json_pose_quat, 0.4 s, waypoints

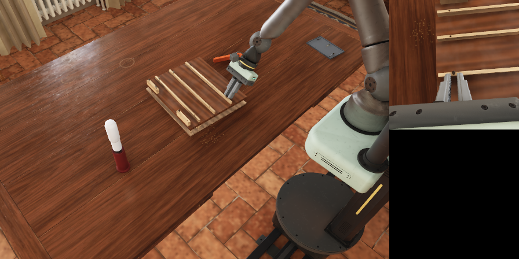R 467 212 63, 7 56 -83, 99 -11 0, 11. Base. Camera -113 934 963, 47 -43 -77, -68 -73 0
{"arm": {"position": [0.467, 0.212, 0.063], "rotation": [0.195, -0.711, -0.638, -0.221], "gripper": 0.011}, "base": [0.000, 0.000, 0.000]}

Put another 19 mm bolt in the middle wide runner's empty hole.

{"arm": {"position": [0.466, 0.210, 0.070]}}
